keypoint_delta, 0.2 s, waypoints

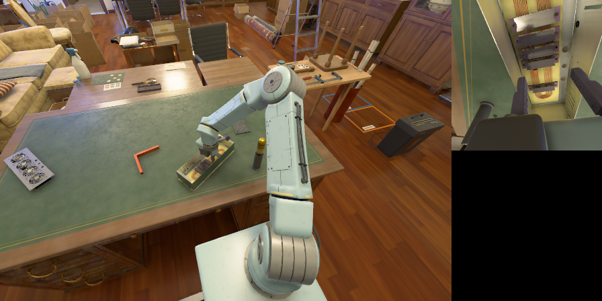R -65 691 535, 0 100 -1, -79 1 61, 62. Base. Camera 1526, 0 76 65, 100 0 0

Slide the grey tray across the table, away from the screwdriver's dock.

R502488508502499499504500502 B500500500
